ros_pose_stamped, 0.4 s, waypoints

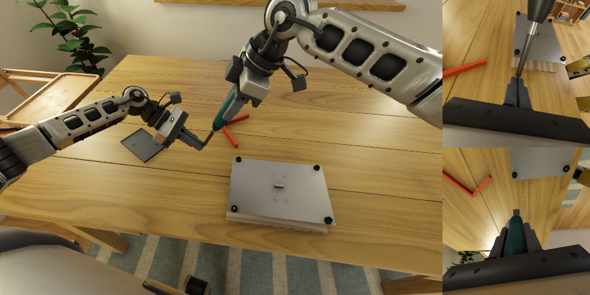R 449 114 255, -2 42 -91, -96 -28 -10, 31. L 444 199 103, 5 -79 -62, -100 -6 0, 2. Base. Head 18 50. Camera 114 24 532, 61 20 -77, 31 -95 0
right_pose: {position: {x: 0.4494, y: 0.1142, z: 0.2546}, orientation: {x: -0.788, y: 0.578, z: 0.135, w: 0.165}}
right_gripper: {position: 0.0309}
left_pose: {position: {x: 0.4443, y: 0.1986, z: 0.1028}, orientation: {x: 0.656, y: -0.614, z: 0.319, w: 0.301}}
left_gripper: {position: 0.0017}
base: {forward: 0.0000, left: 0.0000, turn_left: 0.000}
head: {pan: 0.312, tilt: 0.873}

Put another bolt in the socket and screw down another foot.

right_pose: {position: {x: 0.4488, y: 0.1142, z: 0.2561}, orientation: {x: -0.788, y: 0.577, z: 0.136, w: 0.166}}
right_gripper: {position: 0.0209}
left_pose: {position: {x: 0.4441, y: 0.1990, z: 0.1024}, orientation: {x: 0.656, y: -0.614, z: 0.319, w: 0.301}}
left_gripper: {position: 0.0000}
base: {forward: 0.0001, left: 0.0001, turn_left: 0.000}
head: {pan: 0.311, tilt: 0.872}
